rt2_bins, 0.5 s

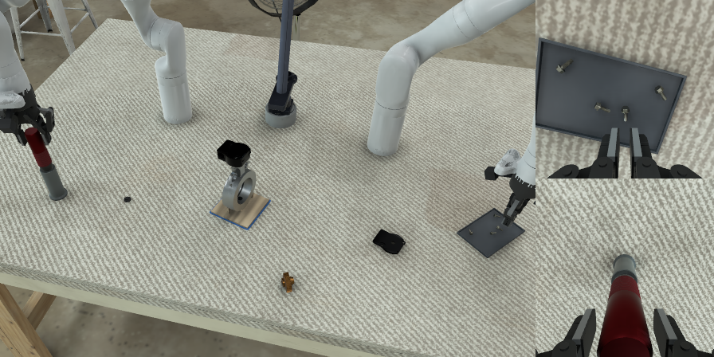R 472 -525 206, 0 0 -100, 26 -97 0, 50. L 329 654 61, 0 0 -100, -88 47 0, 9. Camera 1250 253 989, -69 -16 -70, -23 97 0

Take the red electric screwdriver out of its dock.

0 128 128 125 128 128 128 146 128 128 128 128 128 128 227
